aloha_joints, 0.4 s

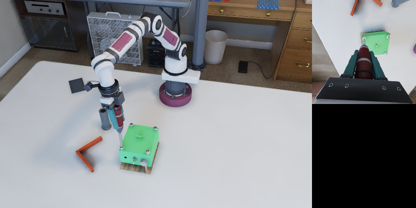R joints 18 36 64 -22 96 -128, 467 -122 1016, 3 11 -99, -98 18 -1, 34. Camera 1150 214 1787, -71 -20 -68, -24 97 -3
[0.313, 0.625, 1.118, -0.388, 1.671, -2.234, 0.42]

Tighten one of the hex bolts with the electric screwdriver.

[0.318, 0.634, 1.108, -0.384, 1.684, -2.245, 0.30]
